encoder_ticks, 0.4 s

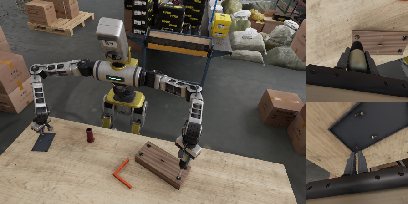R joints 70 75 -95 108 -118 83 -42, 357 -435 39, -5 -33 -94, 99 -16 0, 7. L joints 112 61 -109 66 -81 95 -32, 487 479 254, 0 0 -100, -57 -82 0, 36. Torso joints 387. Base. Camera 1074 384 1077, -75 -11 -65, -20 98 7
2839,2903,969,3273,711,2990,1567,7,3325,2748,810,2798,1129,3128,1688,36,387,0,0,2048

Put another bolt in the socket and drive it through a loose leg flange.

2839,2903,969,3273,711,2989,1567,9,3323,2745,810,2797,1129,3127,1690,26,387,0,0,2048
